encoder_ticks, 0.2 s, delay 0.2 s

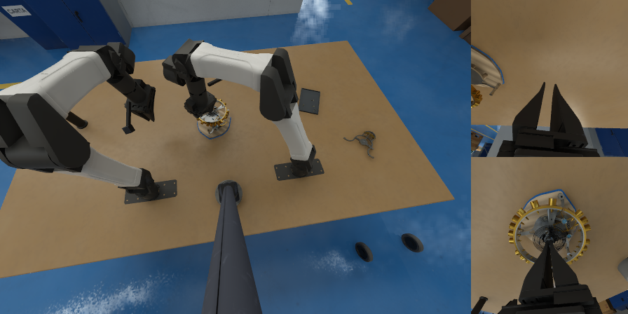R joints 55 36 61 81 90 -78, 339 24 102, 2 3 -100, -73 -68 -3, 3. L joints 8 -3 110 62 88 -8, 320 265 110, 19 -6 -98, 28 96 -1, 17. Camera -103 -9 621, 38 -6 -92, -15 -99 0
2674,2457,2746,2966,3071,1160,3,2136,2009,3294,2756,3047,1954,17

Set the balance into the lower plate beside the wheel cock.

2674,2467,2746,2966,3072,1160,0,2136,2009,3294,2756,3047,1954,17
